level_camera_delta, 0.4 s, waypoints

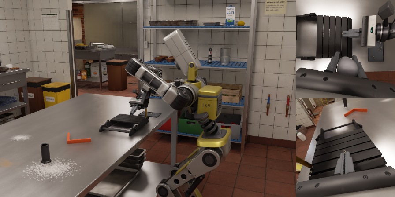R -114 593 1980, -40 47 -79, -89 0 45, 2. L -25 490 1934, -36 90 23, 55 1 83, 34. Base. Camera 653, 0 24 97, 100 1 0

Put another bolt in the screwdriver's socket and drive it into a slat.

R500506501500500500498 L500506500500500500490 B500500500
